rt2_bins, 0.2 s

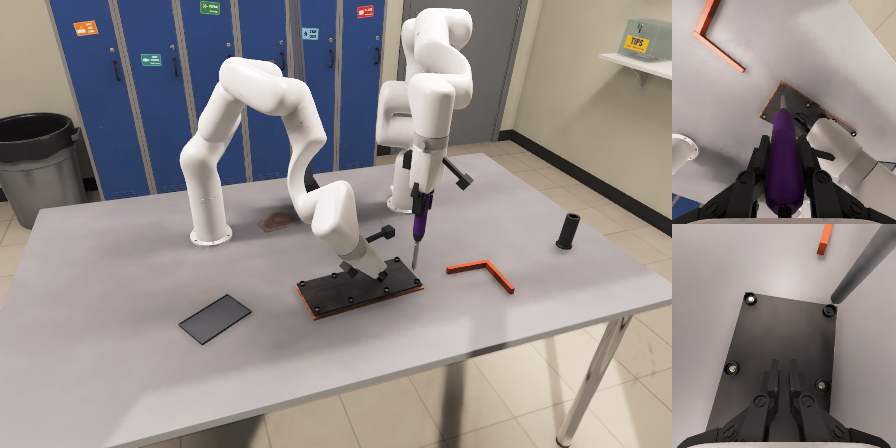R 432 68 47, -16 60 -79, 97 26 0, 10. L 458 157 261, 1 0 -100, 61 -79 0, 30. Camera 1318 -363 816, -80 28 -54, 32 95 2

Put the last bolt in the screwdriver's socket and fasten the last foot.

0 128 128 126 128 128 128 226 132 134 113 128 128 128 255
